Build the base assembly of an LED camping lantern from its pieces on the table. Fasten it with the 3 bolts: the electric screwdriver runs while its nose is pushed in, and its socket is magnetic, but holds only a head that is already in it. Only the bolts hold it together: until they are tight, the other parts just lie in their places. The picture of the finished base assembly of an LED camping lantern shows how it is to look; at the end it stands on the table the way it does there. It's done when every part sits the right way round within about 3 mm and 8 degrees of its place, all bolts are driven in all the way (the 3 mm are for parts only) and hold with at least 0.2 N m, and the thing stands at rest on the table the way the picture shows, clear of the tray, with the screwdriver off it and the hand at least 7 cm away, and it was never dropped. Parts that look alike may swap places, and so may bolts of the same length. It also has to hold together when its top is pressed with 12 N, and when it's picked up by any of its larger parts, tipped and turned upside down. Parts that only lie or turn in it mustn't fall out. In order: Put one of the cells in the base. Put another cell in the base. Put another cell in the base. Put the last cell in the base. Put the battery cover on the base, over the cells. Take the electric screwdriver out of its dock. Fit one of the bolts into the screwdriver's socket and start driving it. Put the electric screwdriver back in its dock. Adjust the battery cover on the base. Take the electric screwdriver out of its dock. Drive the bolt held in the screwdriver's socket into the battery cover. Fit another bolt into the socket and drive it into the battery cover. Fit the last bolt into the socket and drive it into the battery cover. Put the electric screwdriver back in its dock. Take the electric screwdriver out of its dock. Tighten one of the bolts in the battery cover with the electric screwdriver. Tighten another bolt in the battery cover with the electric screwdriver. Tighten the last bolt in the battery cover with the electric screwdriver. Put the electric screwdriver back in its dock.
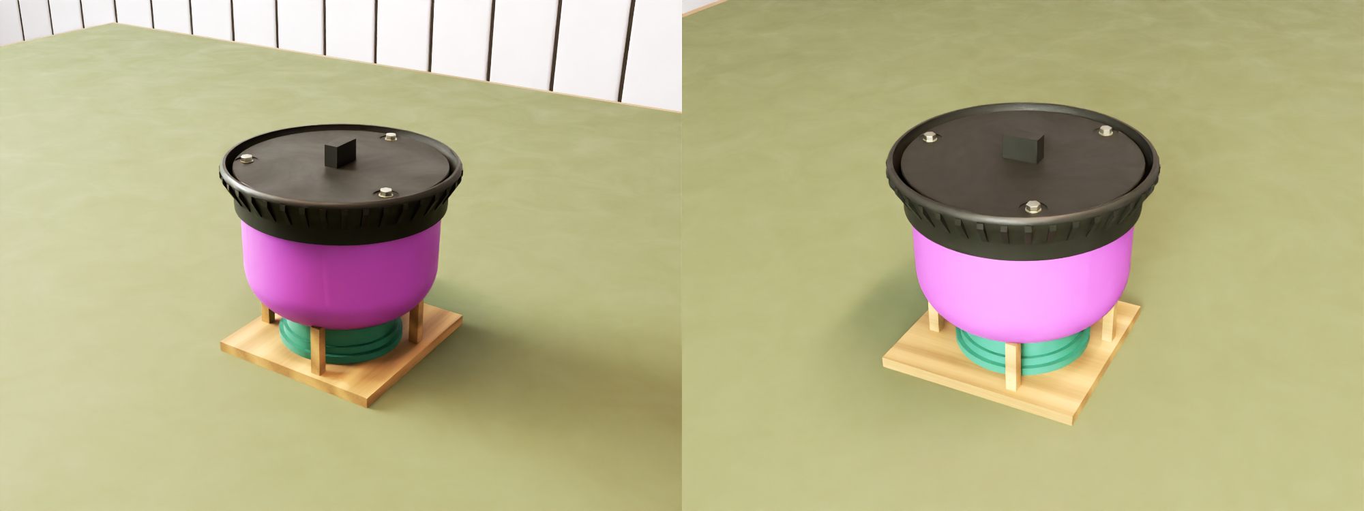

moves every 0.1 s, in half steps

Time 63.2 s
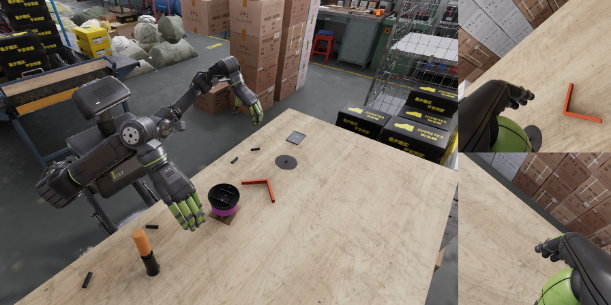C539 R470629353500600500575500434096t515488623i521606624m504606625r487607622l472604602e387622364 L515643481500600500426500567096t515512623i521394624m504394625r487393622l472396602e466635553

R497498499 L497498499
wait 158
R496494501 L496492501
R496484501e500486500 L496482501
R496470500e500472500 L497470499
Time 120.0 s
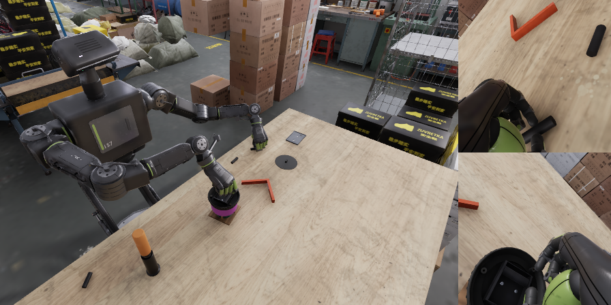C539 R493684414496600502586504449014t518527606i518567608m507544574r490540566l479539560e413630377 L535720523501600499475501597006t517472606i519446608m506456574r491460566l479461559e458674543

Lt501494498i501503497m500500497r500500497l500500498
Lt501493498i501505498
Lm500500497r500500497l501500497
Lt500496497i501507496m500500497r499500497
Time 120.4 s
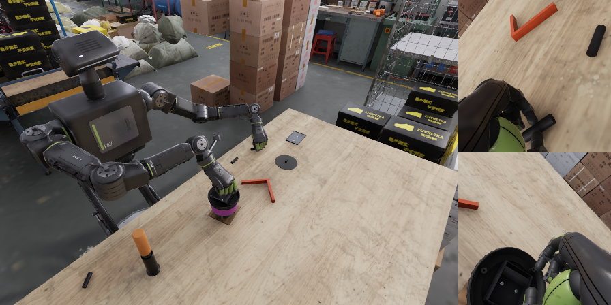C539 R493683414496600502586504449014t518527606i518567608m507544574r490540566l479539560e413630377 L535720523501600500475501597003t518468607i519444608m506456571r491460563l479461557e458674543

Lm500500497l501499498
Li501507496m500500497r500500497l500500498
Lm500500497l500500498
Lm500500497r500499497l500500498
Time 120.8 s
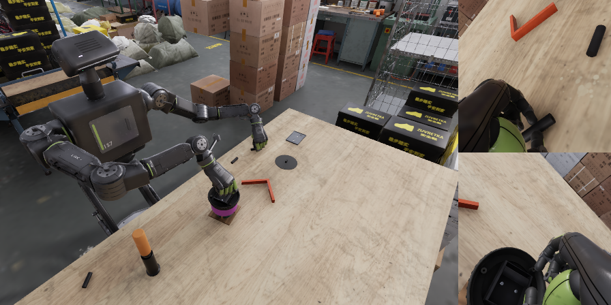C539 R493684414496600502586504449014t517527606i518567608m507544574r490540566l479539560e413630377 L535720523501600500475501597003t518468607i519444608m506456568r490460560l479460555e458674543

Lm500500497l500499498
Lm500500497r500499497l500499498
Lt499497497m500499498l500499498
Lm500499498r500499498
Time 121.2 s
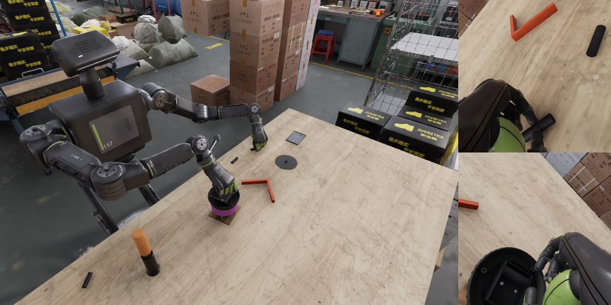C539 R493684414496600502586504449014t518527606i518567608m507544574r490540566l479539560e413630377 L535720523501600499475501597003t518468607i519444608m506456564r490459557l478459552e458674543

Ll500499499
Lr499499499
Lr499499499
hold
Lr500499500
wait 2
R491494493500502500500 L497488497501498502500
R476486481500504500500 L492468490501494502500
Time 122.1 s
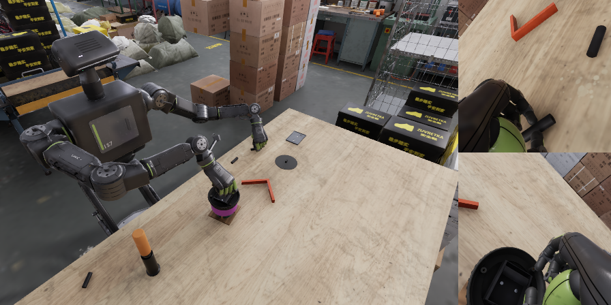C539 R492683414496600502586504449014t518527606i518567608m507544574r490540566l479539560e412630376 L535720522500600500475500597004t518468607i519444608m506455563r490457556l478458551e458674543

R459476464500506500500 L489442481501490502500
R442466449499508498500 L485420471499486503500
R431462441499512498500 L483410461500484504500
R426462438500512500500e450488440 L481408454500482504500
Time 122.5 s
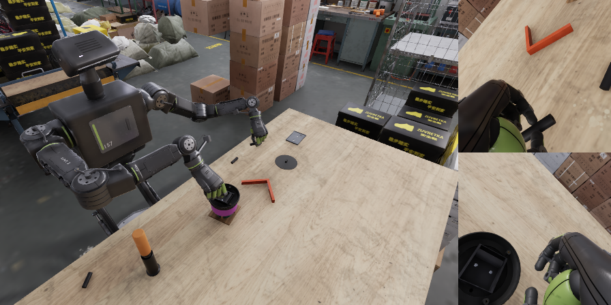C539 R481677404498600501582503443014t517527606i518567608m507544574r490540566l479539560e404626365 L533705516498600500465500594004t518468607i519444608m506455563r490457556l478458551e456674546

R426466440501512502500 L478412446500480504500
R424466439500512500500 L475418434498482505500
R422466440500512500500 L472426425498482505500
R421462438500512500500 L469436422498482505500
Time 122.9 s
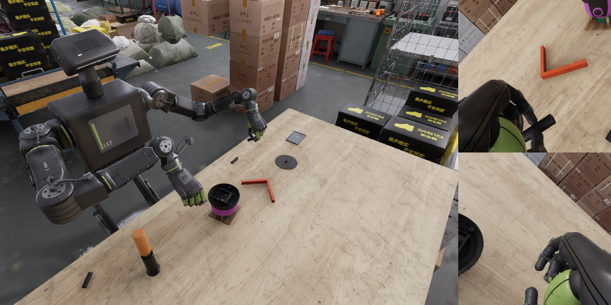C539 R465670391498600502577502436014t517527606i518567608m507544574r490540566l479539560e391623352 L527687503495600499453499588003t518468607i519444608m506455563r490457556l478458551e458672545

R421462438500512500500 L465448417497480503500
R421464438499512503500 L458458411497480503500
R423466437499512503500 L459468407498482505500t499497497
R425468436500512500500 L462476405498482505500
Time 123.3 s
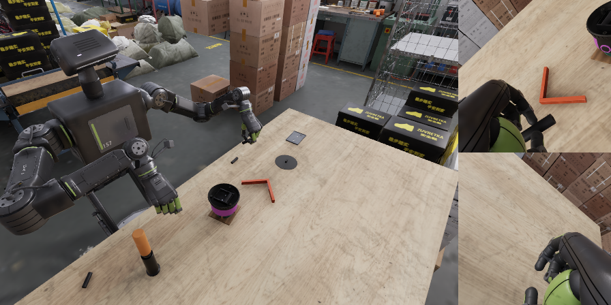C539 R451664379498600501572502430014t517527606i518567608m507544574r490540566l479539560e374619343 L520679486493600497442498581003t518468607i519444608m506455563r490457556l478458551e461672542

R424468434500512500500 L465482402497482503500
R423468437500512500500 L466492399495482504500
R424468439500512500500 L465500402495480504500e530514450
R424470439498512501500 L464502405497480503500
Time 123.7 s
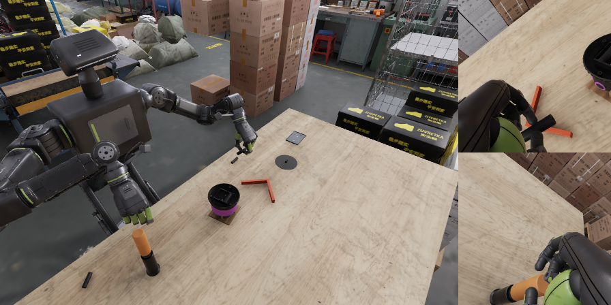C539 R433656363499600502564502423014t517527606i518567608m507544574r490540566l479539560e354617337 L512677462490599493430497571003t518468607i519444608m506455563r490457556l478458551e468673534

R423472437498512501500 L461504401497482503500
R422474433500514500500 L459506398497482503500
R421478431500514500500 L459512398495482504500i502508495
R420482434500512500500 L461516401494482502500
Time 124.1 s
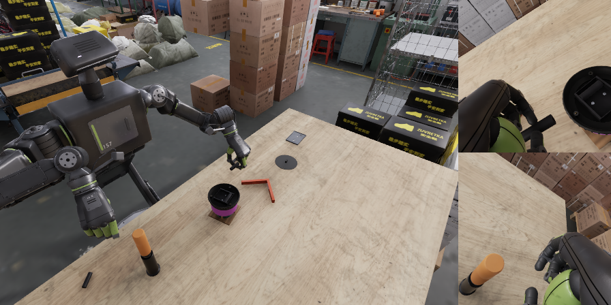C539 R416651349500600501556501417014t517527606i518567608m507544574r490540566l479539560e333618337 L504679440488599490421496561003t518468607i519444608m506455563r490457556l478458551e473677517

R420486436498510501500 L462524405496482501500
R426494438498510501500 L464530411497482503500t499498498
R437500445500510500500 L469534424497484503500i500507496
R454506457500508500500 L478532446496488501500
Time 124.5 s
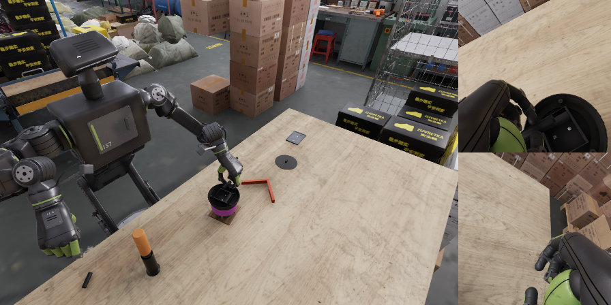C539 R400650335500600501550501413014t517527606i518567608m507544574r490540566l479539560e314620342 L496685420487598486414496551003t517468607i520444608m506455563r490457556l478458551e471682500

R471508474498506501500 L488524473498492501500
L495512493
L501502502i502508495
hold
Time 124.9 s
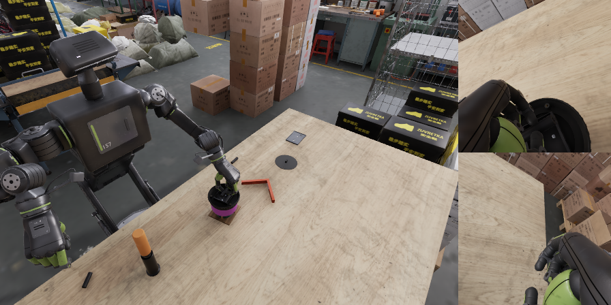C539 R397651332500600500548500412014t517527606i518567608m507544574r490540566l479539560e310621344 L495689416487598485412496547003t517468607i519445608m506455563r490457556l478458551e469684497

hold
Li501507496
hold
L499498503
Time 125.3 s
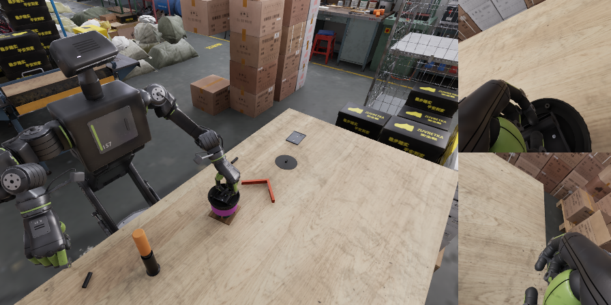C539 R397651332500600500547500412014t517527606i518567608m507544574r490540566l479539560e310621344 L495689416487598485412496547003t517468607i520445608m506455563r490457556l478458551e469684497

hold
hold
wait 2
L501502504
L504506505499498498500
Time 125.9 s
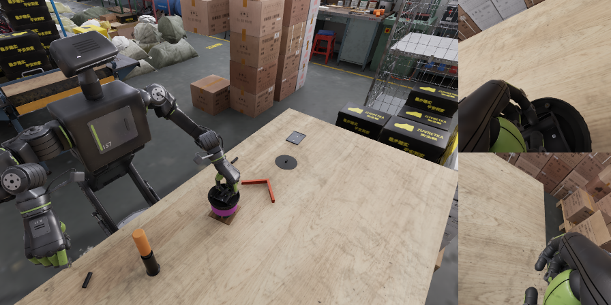C539 R397651332500600500548500412014t517527606i518567608m507544574r490540566l479539560e311621344 L495689416487598485412496547003t517468607i520445608m506455563r490457556l478458551e469684498

L503508507
L501508508i500507495
L502508506
L501508502
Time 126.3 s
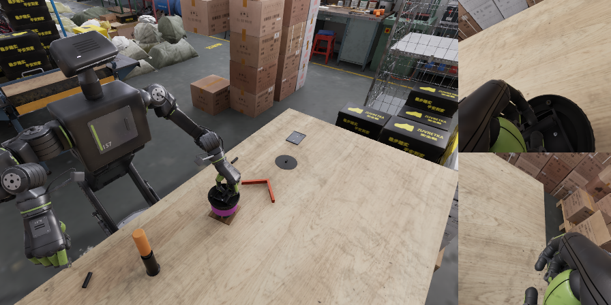C539 R397651332500600500548500412014t517527606i518567608m507544574r490540566l479539560e311621344 L495691417488598485412496547003t517469607i519445608m506455563r490457556l478458551e468685499

L501508502
L499508503
L500508504500498500500
L501504504
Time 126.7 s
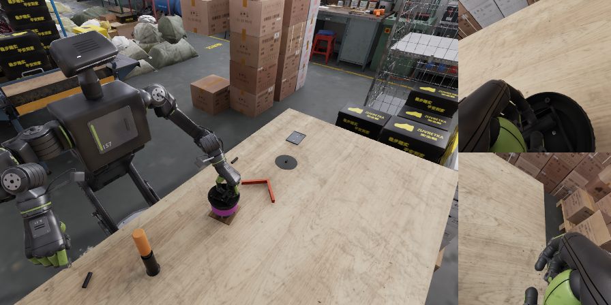C539 R397651332500600500548500412014t517527606i518567608m507544574r490540566l479539560e311621344 L495693417488598485411496546003t517469607i519445608m506455563r490457556l478458551e468685500

L501502504502500499500
L500500506505500496500
L500500506512500493500
L499500503518500491500
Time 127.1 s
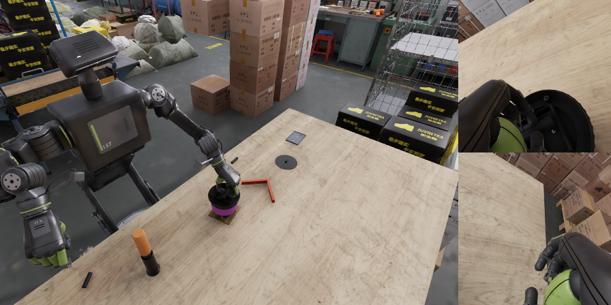C539 R397651332500600500547500412014t517527606i518567608m507544574r490540566l479539560e311621344 L496694418491599490411497546003t517469607i519445608m506455563r490457556l478458551e468685499

L498502501519500489500
L498502501517500489500
L500502500512500493500
L501504502
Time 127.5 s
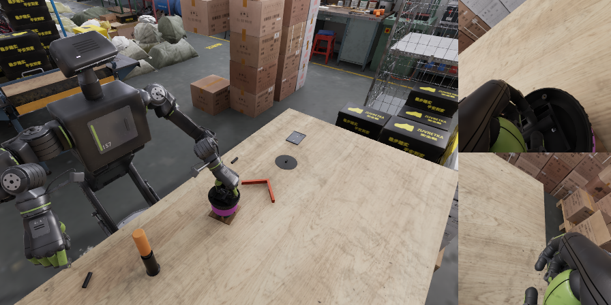C539 R396651332500600500547500412014t517527606i518567608m507544574r490540566l479539560e311621344 L496695418498600502411497546003t517469607i519445607m506455563r490457556l478458551e470683495

L501504504i501507496
L501504504
L501498504
hold
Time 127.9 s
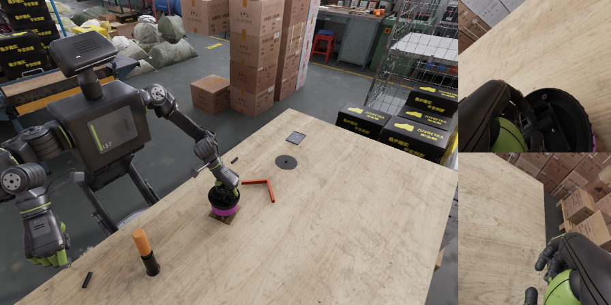C539 R396651332500600500547500412014t517527606i518567608m507544574r490540566l479539560e311621344 L496694418498600503411497546003t517469607i519445607m506455563r490457556l478458551e470683495

hold
hold
hold
hold
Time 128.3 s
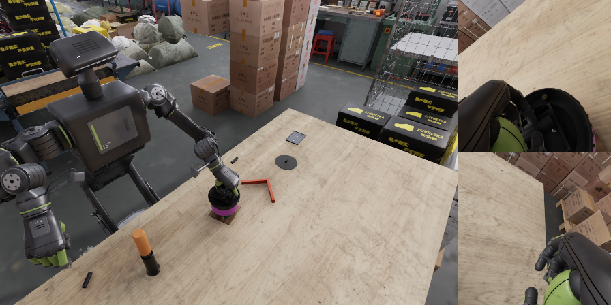C539 R397651332500600500548500412014t517527606i518567608m507544574r490540566l479539560e311621344 L496695418498600502411497546003t517469607i519445607m506455563r490457556l478458551e470683495

Lt499497499i501506497
Lt500499499i501502499
Lt500501500i500499500
Lt500502500i500498500
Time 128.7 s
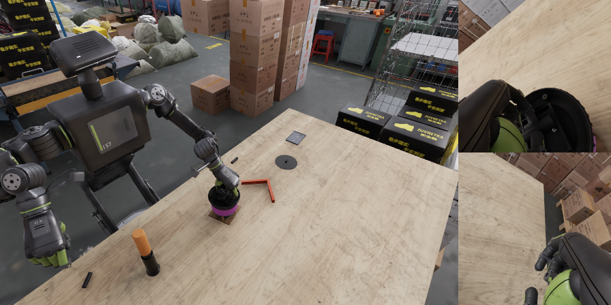C539 R397651332500600500548500412014t517527606i518567608m507544574r490540566l479539560e311621344 L496695418498600502411497546004t518469607i519444607m506455563r490457556l478458551e470683495

Lt500502500
hold
Lt500501500i499497500
Lt500499500i499497500
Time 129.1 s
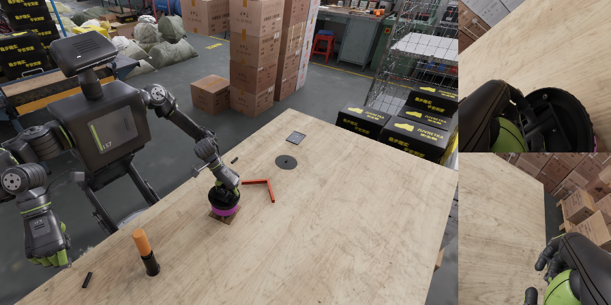C539 R397651332500600500548500412014t517527606i518567608m507544574r490540566l479539560e311621344 L496695418498600502411497546007t518471607i518442607m506455563r490457556l478458551e470683495

Lt500499500i499497500
hold
L499498503t500501500i499498500
L499488503
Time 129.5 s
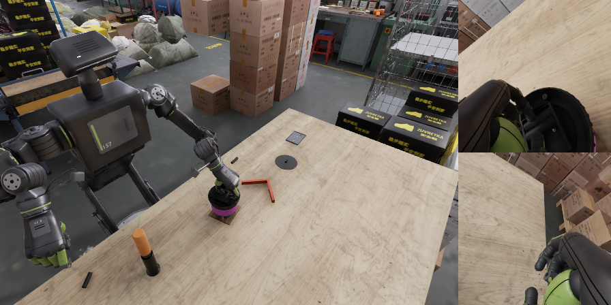C539 R397651332500600500548500412014t517527606i518567608m507544574r490540566l479539560e311621344 L496694418498600503411497546008t518470607i518439607m506455563r490457556l478458551e470683495

L497476503t500502500i499496500m500500501
L495466508i499495500m500501505r500500503l500500503
L490460514t500502499m500502507r500501504l500501503
L491460516i500497500m500502508r500502507l501502506
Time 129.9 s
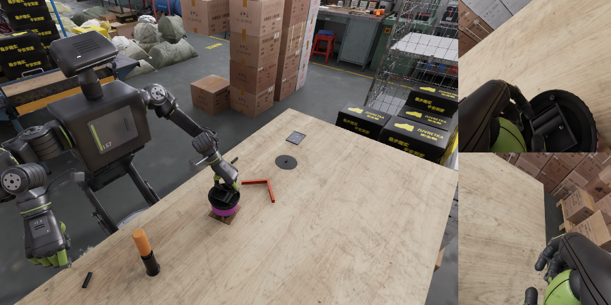C539 R397651332500600500548500412014t517527606i518567608m507544574r490540566l479539560e311621344 L495688419498600502411497546012t518472607i518435607m506457567r490457558l478459553e472681493

L492464514m500500506r500501504l501501503
L497476510m500499504r500500503
Lr500500502l500500502
Lr500500502
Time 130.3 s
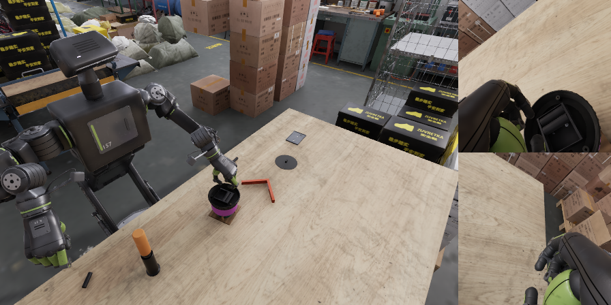C539 R397651332500600500548500412014t517527606i518567608m507544574r490540566l479539560e311621344 L494683421498600502411497546013t518473606i518433607m506456573r490459564l479460557e473680492

Lm500500501
Lr500501501l500500501
Lr500501501
Ll500501501
Lr500501501
hold
L499498503r500500501
Ll501500500
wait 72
L500496506
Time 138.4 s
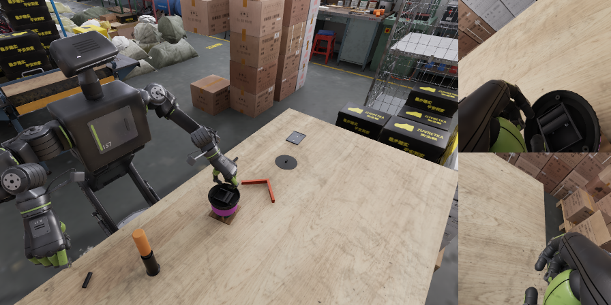C539 R397651332500600500548500412014t517527606i518567608m507544574r490540566l479539560e311621344 L494683421498600502411497546013t518473606i518433607m506456574r490460566l479461559e473680492

L500490523500498500500
L500484547500496500500
L503490576500494500500
L506502596500492500500e497496595
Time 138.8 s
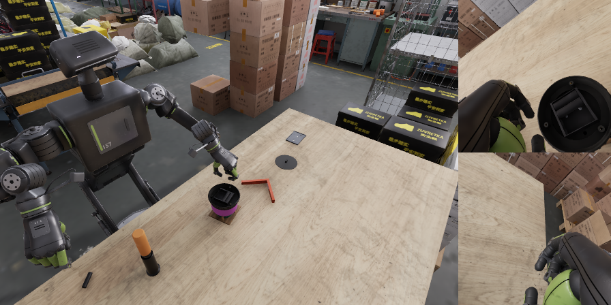C539 R397651332500600500548500412014t517527606i518567608m507544574r490540566l479539560e310621344 L494682433498600502410497543013t518473606i518433607m506456574r490460566l479461559e473680499

L508514608500490500500
L509520610497490499500
L508530606497492499500
L508536602500492500500
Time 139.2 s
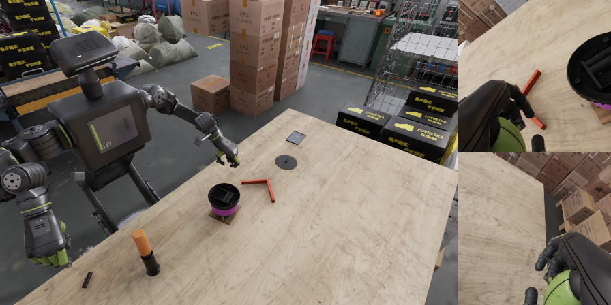C539 R397651332500600500548500412014t517527606i518567608m507544574r490540566l479539560e310621344 L496687456498600501407498536013t518473606i518433607m506456574r490460566l479461559e467679526

L510540601500490500500
L509542599500490500500
L507542598500492500500
L507542598501492497500
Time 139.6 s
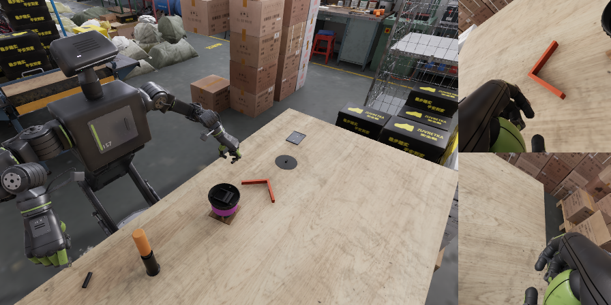C539 R397651332500600500548500412014t517527606i518567608m507544574r490540566l479539560e310621344 L499696477498600500405499530013t518473606i518433607m506456574r490460566l479461559e451675548

L507542598501490497500
L506542596502490499500
L505544592500490500500
L504544584499492498500
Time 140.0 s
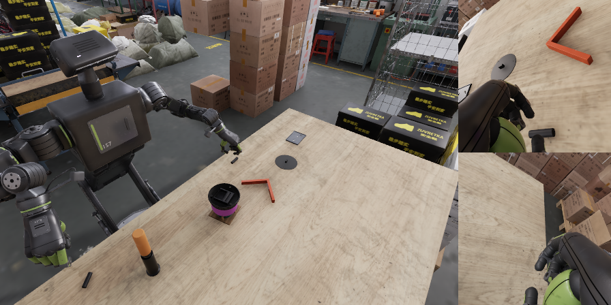C539 R396651332500600500548500412014t517527606i518567608m507544574r490540566l479539560e310621344 L500706497499600499403499523013t518473606i518433607m506456574r490460566l479461559e429674558

L503534565501494497500
L502522546502494499500
L502510523
hold
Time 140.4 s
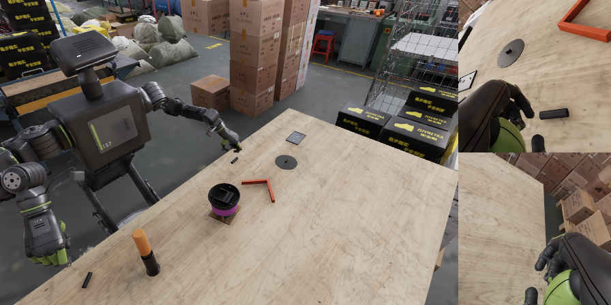C539 R396651332500600500547500412014t517527606i518567608m507544574r490540566l479539560e311621344 L500710506500600500402500520013t518473606i518433607m506456574r490460566l479461559e420673560

hold
L499500498
hold
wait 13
L504504494500510500500
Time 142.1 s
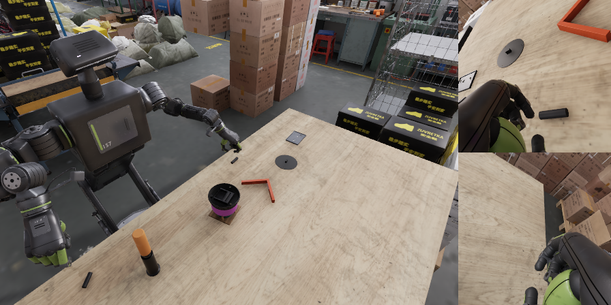C539 R396651332500600500548500412014t517527606i518567608m507544574r490540566l479539560e311621344 L500710505500600500402500520013t518473606i518433607m506456574r490460566l479461559e420673560

L508510488500522500500
L511516485500530500500
L513518484500534500500
L513518482498536501500
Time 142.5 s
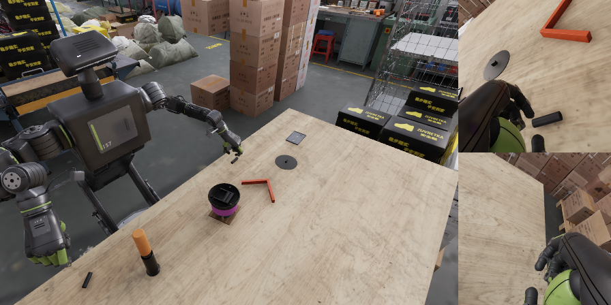C539 R396651332500600500548500412014t517527606i518567608m507544574r490540566l479539560e311621344 L502713502500600500408500540013t518473606i518433607m506456574r490460566l479461559e424670562

L515516482498536501500
L511516485500530500500
L508516488500522500500
L505518492500512500500
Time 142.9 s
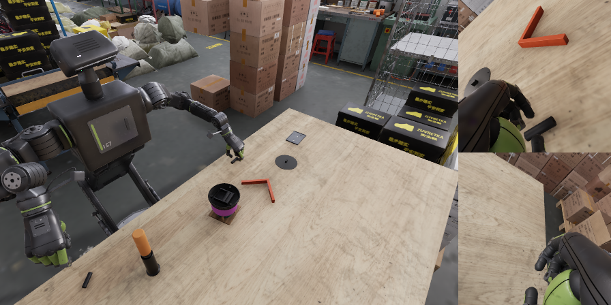C539 R397651332500600500548500412014t517527606i518567608m507544574r490540566l479539560e311621344 L505717499499600500420500559013t518473606i518433607m506456574r490460566l479461559e430665564

L502518495499504498500
L499512496
L499504498
hold
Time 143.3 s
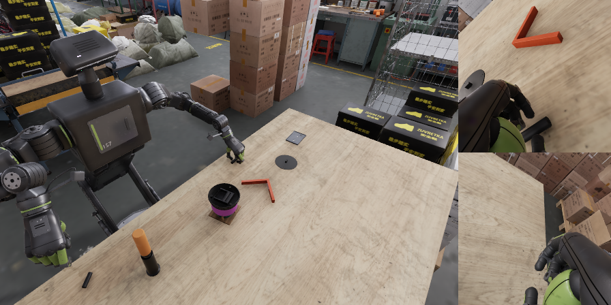C539 R396651332500600500547500412014t517527606i518567608m507544574r490540566l479539560e311621344 L505720498500600500421500561013t518473606i518433607m506456574r490460566l479461559e430666564

hold
Lt500495500i500504500
hold
Li500504500
Lt500498500i500504500
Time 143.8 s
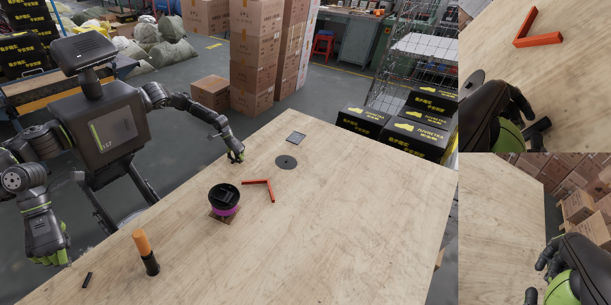C539 R397651332500600500548500412014t517527606i518567608m507544574r490540566l479539560e311621344 L505720498500600500421500561007t518469606i518437607m506456574r490460566l479461559e430666564

Li501504500
Lt500498500i501504500
Lt500497500i501504500
Lt500497500i500504500
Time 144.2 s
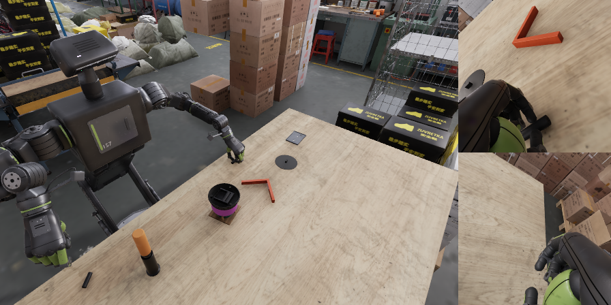C539 R397651332500600500548500412014t517527606i518567608m507544574r490540566l479539560e311621344 L505720498500600500421500561003t517467607i519441608m506456574r490460566l479461559e430666564

Lt500499500i499500500
Lt500499499i500502499r500500499
Lt501497497i501504497m500500497r500500497l500500498
Lt501495497i501506497
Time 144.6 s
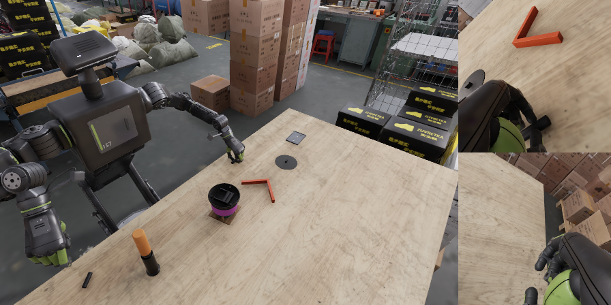C539 R397651332500600500548500412014t517527606i518567608m507544574r490540566l479539560e311621344 L505720498500600500421500561002t518467606i518442608m506456573r490460565l479461558e430666564

Lm500500497r500500497l501500497
Lt500494497i501507497m500500497r500500497
Lm500500497r500500497l501500497
Lm500500497r500500497
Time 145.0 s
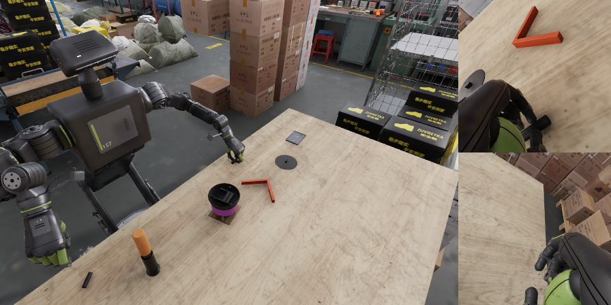C539 R397651332500600500548500412014t517527606i518567608m507544574r490540566l479539560e311621344 L505720498500600500421500561002t518467606i518442608m507456569r490460561l480461555e430666564

Lm500500497r500500497l500500498
Lm500500497l500500498
Lm500500497r500499497
Lm500500497l500499498
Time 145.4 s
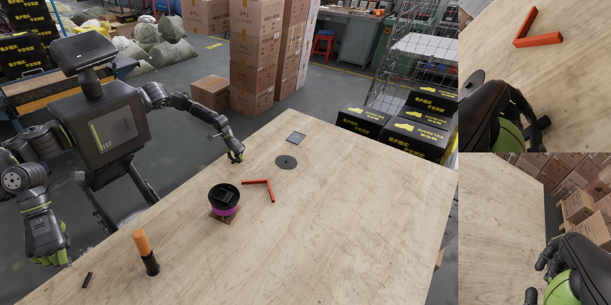C539 R397651332500600500548500412014t517527606i518567608m507544574r490540566l479539560e311621344 L505720498500600500421500561002t518467606i518442608m507456565r490460558l479461553e430666564

Lm500499498
Lm500499498r499499499
Ll500499499
Lr500499499
Lr500499499
Lr500498499l500499500
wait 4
L499498498
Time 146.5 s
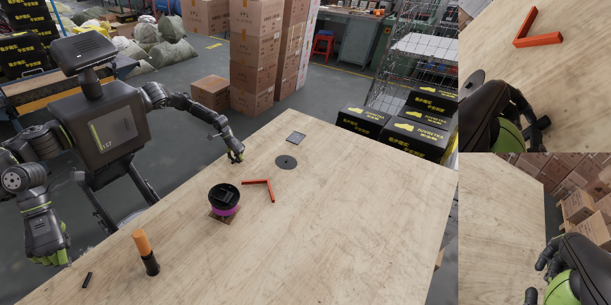C539 R397651332500600500548500412014t517527606i518567608m507544574r490540566l479539560e311621344 L505720498500600500421500561003t518467606i518442608m507455563r490457556l478458551e430666564

L498488488499500503500
L496474474500498504500
L494458449500496504500
L488450428498496507500
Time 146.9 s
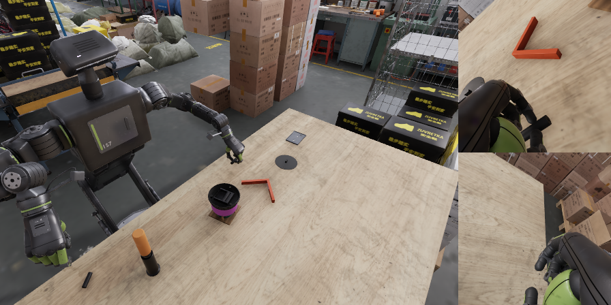C539 R397651332500600500547500412014t517527606i518567608m507544574r490540566l479539560e311621344 L504714490497600499420498559003t518467606i518442608m507455563r490457556l478458551e434667562

L484450418499494509500
L480452413499494509500
L481450411496494508500
L485448409496494508500t499494497
